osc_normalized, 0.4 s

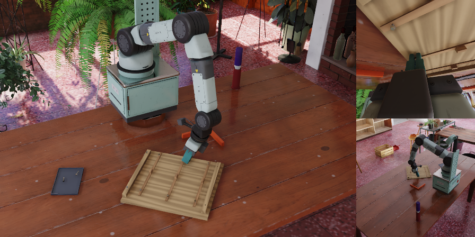R 396 -2 27, -29 -20 -94, 57 -82 0, 6. Camera 1553 -698 1068, -73 42 -54, 48 88 2

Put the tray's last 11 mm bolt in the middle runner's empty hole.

[0.000, 0.000, 0.012, 0.000, 0.000, 0.000, 0.55]
